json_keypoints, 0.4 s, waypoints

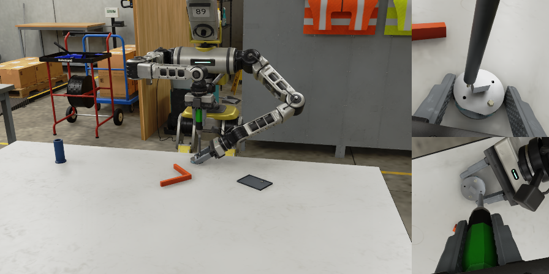R 395 48 182, 0 -1 -100, 2 100 -1, 27. L 385 36 15, 22 -83 -50, -97 -26 -1, 59. Base. Camera 2005 431 697, -92 -20 -33, -21 98 -1
{"right": {"points": [394.7, 48.4, 302.0, 394.5, 24.2, 182.1, 395.4, 71.2, 181.8]}, "left": {"points": [358.0, 135.7, 75.3, 346.8, 25.5, 14.6, 422.9, 45.6, 15.2]}, "base": [0.0, 0.0, 0.000]}

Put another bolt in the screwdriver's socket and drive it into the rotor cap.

{"right": {"points": [394.7, 48.9, 288.3, 394.9, 38.2, 168.3, 395.3, 58.4, 168.2]}, "left": {"points": [358.0, 135.5, 75.3, 366.2, 30.4, 14.7, 403.7, 40.3, 15.1]}, "base": [0.1, 0.0, 0.000]}
